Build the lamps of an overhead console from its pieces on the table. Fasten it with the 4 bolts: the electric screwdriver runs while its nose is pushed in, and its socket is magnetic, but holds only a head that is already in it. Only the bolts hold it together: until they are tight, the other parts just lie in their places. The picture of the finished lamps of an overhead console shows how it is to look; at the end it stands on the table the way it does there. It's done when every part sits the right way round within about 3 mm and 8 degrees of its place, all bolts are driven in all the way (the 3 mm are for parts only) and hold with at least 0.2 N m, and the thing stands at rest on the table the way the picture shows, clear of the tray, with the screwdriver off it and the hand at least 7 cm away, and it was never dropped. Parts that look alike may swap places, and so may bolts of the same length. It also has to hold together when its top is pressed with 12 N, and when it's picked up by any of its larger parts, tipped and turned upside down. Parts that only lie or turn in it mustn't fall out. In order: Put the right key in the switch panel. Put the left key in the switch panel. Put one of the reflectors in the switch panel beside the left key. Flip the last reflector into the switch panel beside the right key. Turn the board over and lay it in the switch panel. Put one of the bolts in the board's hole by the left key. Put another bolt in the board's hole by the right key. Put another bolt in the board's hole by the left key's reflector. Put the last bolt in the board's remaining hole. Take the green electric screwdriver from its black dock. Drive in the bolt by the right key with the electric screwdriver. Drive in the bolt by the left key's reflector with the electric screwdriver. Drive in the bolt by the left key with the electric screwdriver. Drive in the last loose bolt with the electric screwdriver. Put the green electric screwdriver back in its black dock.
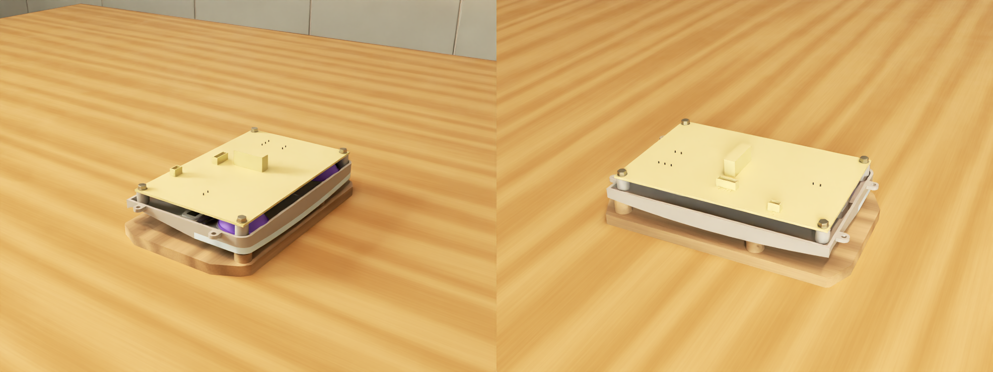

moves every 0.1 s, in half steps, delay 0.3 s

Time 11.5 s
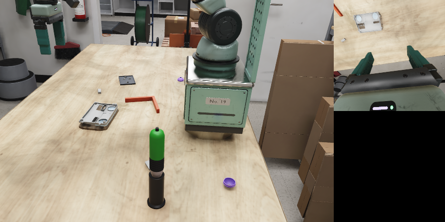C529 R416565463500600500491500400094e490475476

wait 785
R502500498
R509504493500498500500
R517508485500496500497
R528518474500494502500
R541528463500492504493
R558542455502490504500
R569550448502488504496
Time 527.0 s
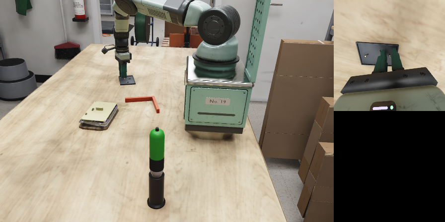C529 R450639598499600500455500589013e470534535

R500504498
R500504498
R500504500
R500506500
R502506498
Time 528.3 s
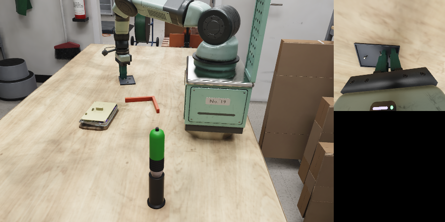C529 R450642598499600500455500589012e470535535

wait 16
R500500500500500500487
hold
hold
hold
hold
hold
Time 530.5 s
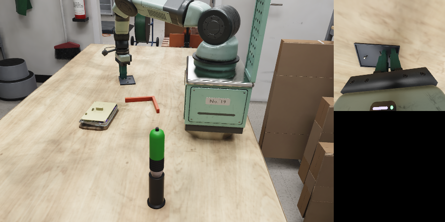C529 R450642598499600500455500589007e470535535

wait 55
R500498500
R498494500
R498486500
R498476498
R497466492500498502500
R493460483498496504500
R487460467493494509500
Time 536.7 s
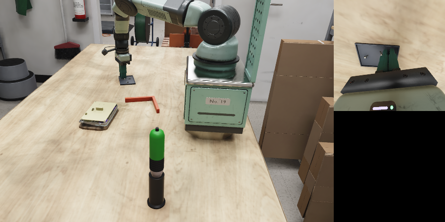C529 R450640598499600500455500589006e470534535

R479466446486490517500
R473474421480484524500
R470484403475480530500
R468488385471476534500
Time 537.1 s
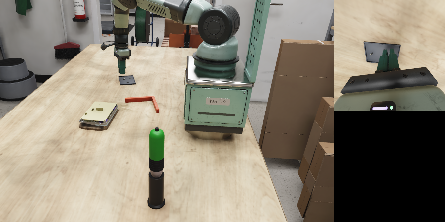C529 R448633594496600498453500588006e470526532

R465490371467474537500e527462516
R466488365463474539500
R469486367459472539500
R472484365457470538500
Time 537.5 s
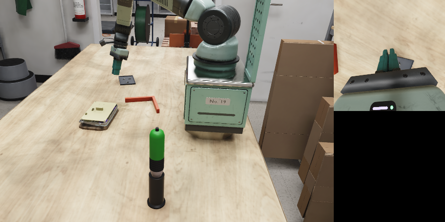C529 R442629576478596481441503581006e475514533

R475482369455470538500
R481482372451472536500
R487482374449472536500e497558530
R492486383451472532500
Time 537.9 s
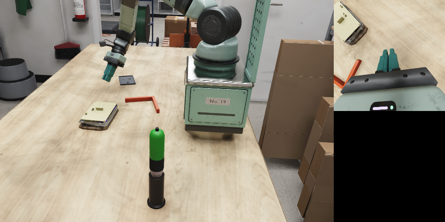C529 R435626548460577451425504566006e480512538

R495492395456476526500
R499502422462480519500
R499514446473486514500
R499520470483492509500
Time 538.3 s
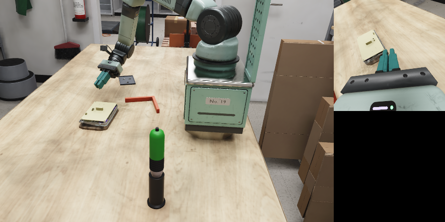C529 R432622522458545421413503549006e480522544

R499522486
R500520498
R500514500500500500500
R498506502
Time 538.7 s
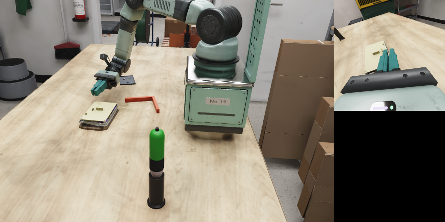C529 R431624510463524410408502538006e478534546

R498504502
R500502502
hold
hold
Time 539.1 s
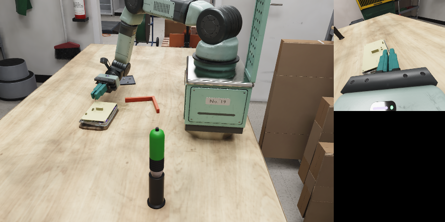C529 R431627510463523410408502538006e478538546

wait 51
R500502498
R502506496502502500500
R502506496
R500506500
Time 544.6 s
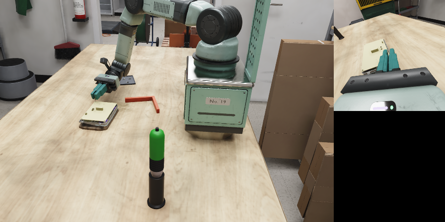C529 R431627510463523410408502538006e478538546

R500506502
R500508500
R500508500
R500506500
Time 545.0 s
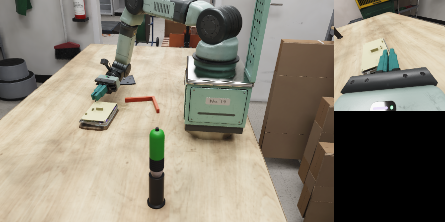C529 R431629509462524410408501539006e478538546

R500506500
R500506500
R500506500
R500500500
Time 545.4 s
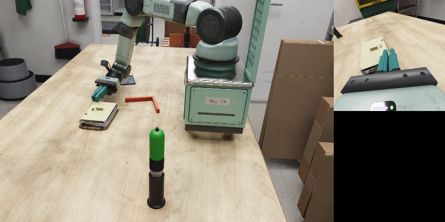C529 R431630509463524410408501539006e478540546

hold
hold
hold
hold
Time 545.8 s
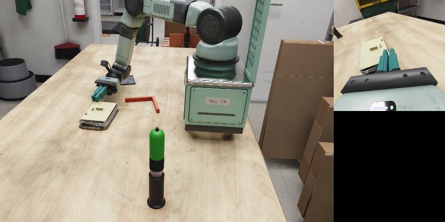C529 R431630510462523410408501539006e478540547

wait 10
R500500500500500500514
R500500500500500500512
hold
hold
hold
hold
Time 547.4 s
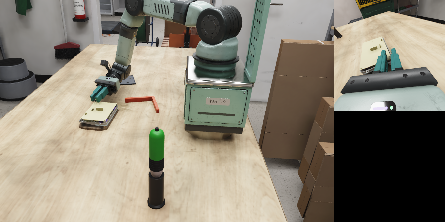C529 R431630510462524410408501539019e478540546

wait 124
R500496500
R500490500
R500484500
R502478502502500502500
R503472508508500505500
R505472516515500509500
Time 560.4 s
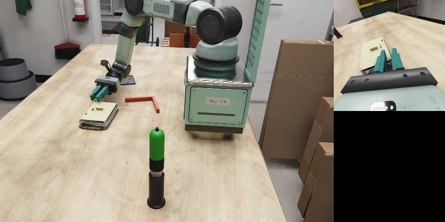C529 R431629509462524410408501539018e478539546

R507476533527498518500
R512484545536496523500
R515490560546492528500
R516498566554488531500
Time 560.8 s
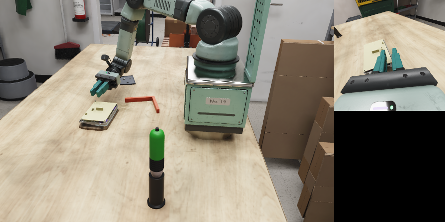C529 R432624511461527412408496539018e479532546

R518502572560482529500
R521502578562478527500
R523500580562474523500
R525500580561472517500
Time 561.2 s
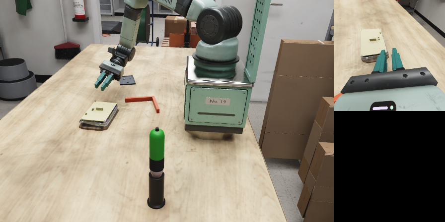C529 R435622522459546421410468529018e483520547

R525500582559466513500
R529502587557462509500
R530504591556456505500
R530502591552454498500e488484473
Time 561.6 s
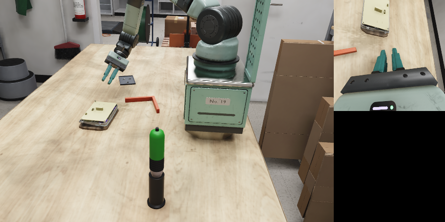C529 R440622539461570440415448493018e487509544

R532498591547452492500
R534494595545446488500
R538494596540446483500
R540494600536444479500
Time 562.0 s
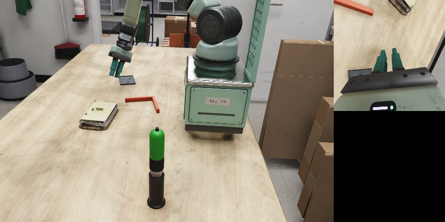C529 R446623557473588462426456450018e487503540

R542496596528446476500
R541498586520450474500
R536502571514460475500
R527504555508470481500
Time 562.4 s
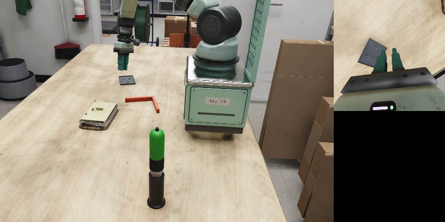C529 R454621577494598483449482416018e483504536

R517504536503482488500
R508504519503490492500
R501504506
hold
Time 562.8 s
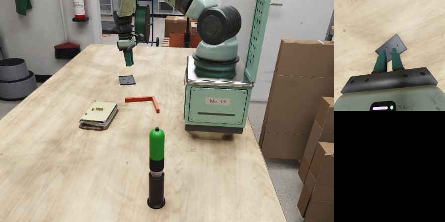C529 R461621592513599495475498403018e480511538

hold
hold
hold
hold
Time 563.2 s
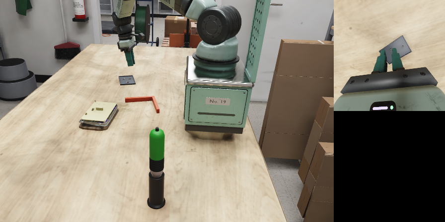C529 R462622594517599497479500402018e479513538

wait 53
R500504500
R500510498
R502522498
R502538498e492526505
R502550498498500502500
R500552496
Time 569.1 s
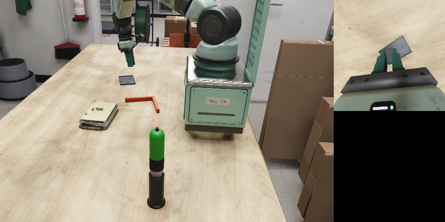C529 R462623594517598497479500402018e479514538

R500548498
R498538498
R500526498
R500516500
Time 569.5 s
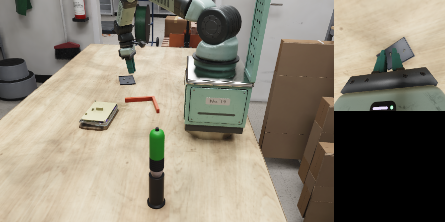C529 R463633594516599495479499402018e478520541

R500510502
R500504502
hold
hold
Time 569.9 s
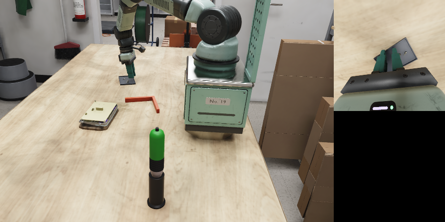C529 R462638593516599495479499402018e477524542

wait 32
R500496500
R500492500
R500480502
R500470502
R502456502
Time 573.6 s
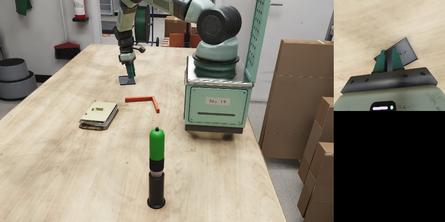C529 R462638593516599496479499402018e477524542

R502448500
R498446500
R496454500
R498470498
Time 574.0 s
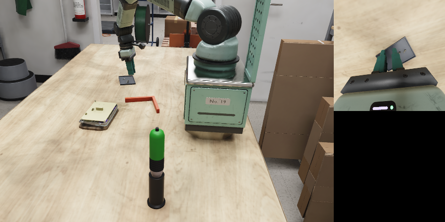C529 R463632594516599496479499402018e478520541

R500486498
R500496500
hold
hold
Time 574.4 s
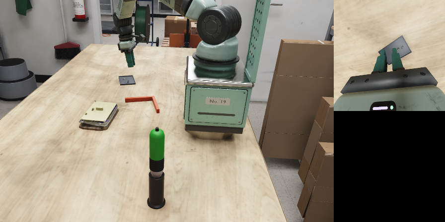C529 R462623594516599496479499402018e480513539

hold
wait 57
R498500500500494502500
R496498500500488504500
R492498499497476506500e502494500
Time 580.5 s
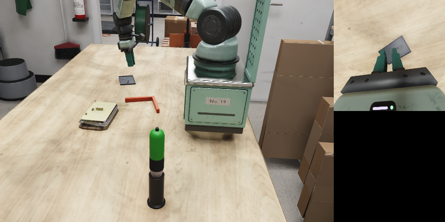C529 R462622594516599496479499402018e480513539

R490498501497464508500
R484496501497450512500
R480494502497440514500
R478496502497436514500
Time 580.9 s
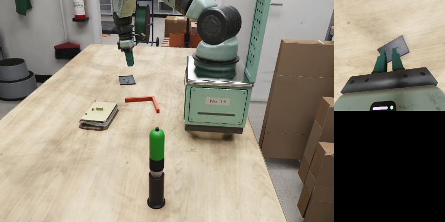C529 R461622594514599496492498400018e480512539

R480500502497438514500
R482504502499448512500
R486504503499460510500
R490506501499476506500
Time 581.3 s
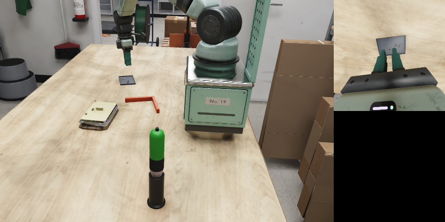C529 R457621594505600499533497406018e484509541

R496506502502488504500
R498504500502494502500
R500500500500498500500
R500500500
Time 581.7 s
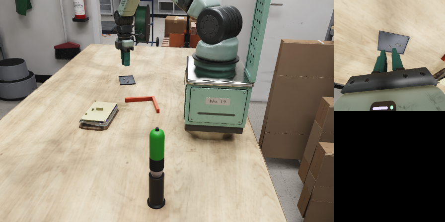C529 R454622595500600499556499417018e488508545

hold
hold
hold
hold
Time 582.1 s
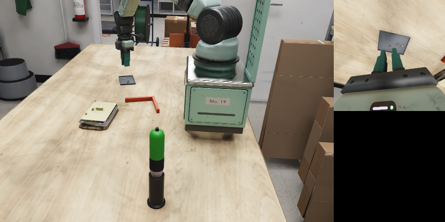C529 R455623595500600499557500418018e488509545

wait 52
R500506500
R500512500
R500524498500498500500
R500536498
R500548498500496500500
R500550500
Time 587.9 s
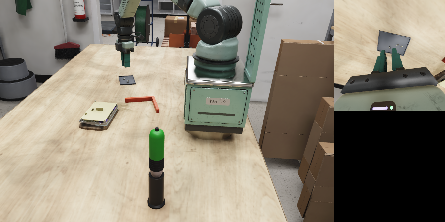C529 R454624595500600499557500418018e488509546

R500546500
R502540500
R500530500
R500524500
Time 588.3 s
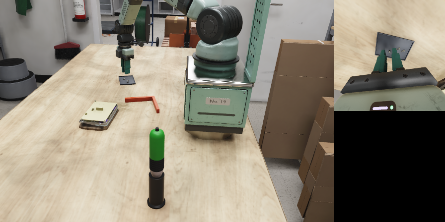C529 R455634594500600499559499419018e487515548

R500516500
R502510500
R500504498
hold
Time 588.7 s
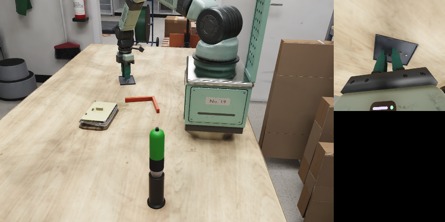C529 R455640594500600499559500419018e486520549

hold
R500500500
hold
hold
hold
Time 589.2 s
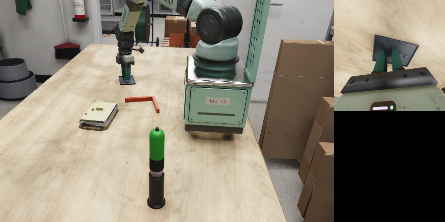C529 R455641594500600499559500419018e486521550

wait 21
R500502502
R500502504
R502502504
R502502502
R500504502
R498506500
hold
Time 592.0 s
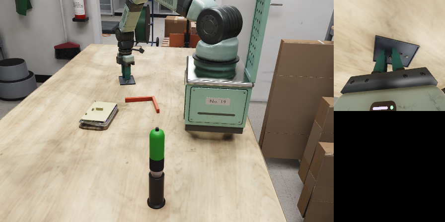C529 R455641595500600499559499419018e486522550

R500500500
hold
hold
hold
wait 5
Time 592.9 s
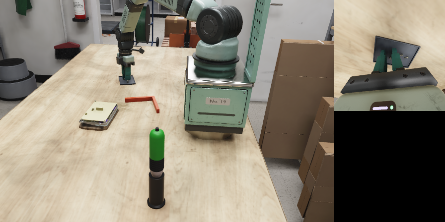C529 R455642595500600499559500419018e486522550

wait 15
R498500498
hold
R500502498
R502504500
R500500500
hold
hold
hold
hold
hold
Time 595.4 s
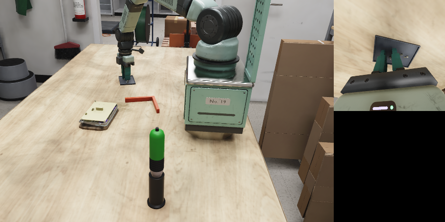C529 R454642595500600499559500419018e486522550

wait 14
R502500500500500500482
hold
hold
hold
hold
hold
hold
hold
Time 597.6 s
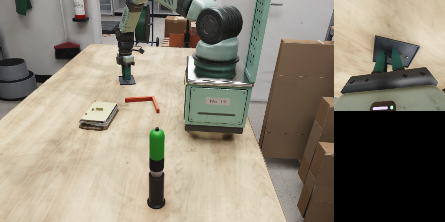C529 R455642595500600499559500419012e486522550

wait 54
R500496500
R500492500
R500482502
R498474500
R496466496500500498500
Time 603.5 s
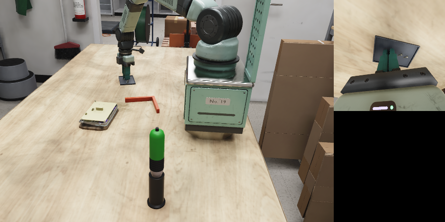C529 R455641595500600499559500419006e486522550

R495464488500498496500
R492464471503496492500
R488470451505494488500
R482478426508490483500
